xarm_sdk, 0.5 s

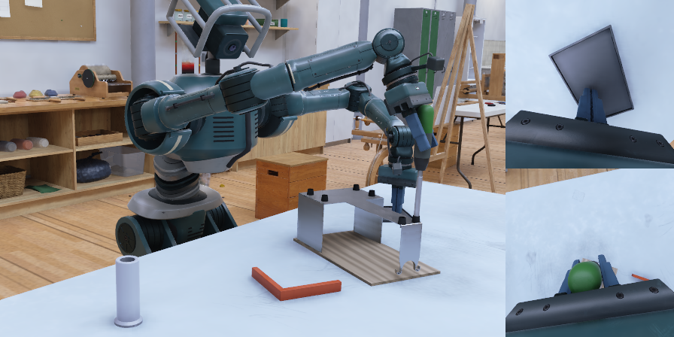R 676 -63 283, 47 4 -88, 9 -100 0, 32. L 412 362 15, 0 0 -100, -99 -14 0, 2. Base. Camera 1180 -1194 465, -63 75 -20, 76 65 2
right.set_servo_cartesian([676.0, -62.6, 282.7, 179.8, -27.8, 5.0])
right.set_gripper_position(249)
left.set_servo_cartesian([412.1, 362.2, 15.0, 179.9, 0.0, -81.9])
left.set_gripper_position(13)
base.move(0.0, 0.0, 0.0)

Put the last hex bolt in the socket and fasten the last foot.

right.set_servo_cartesian([675.2, -63.4, 277.6, 179.8, -27.8, 5.0])
right.set_gripper_position(0)
left.set_servo_cartesian([414.6, 355.9, 52.8, 180.2, -3.6, -89.4])
left.set_gripper_position(0)
base.move(-0.1, 0.1, 0.0)
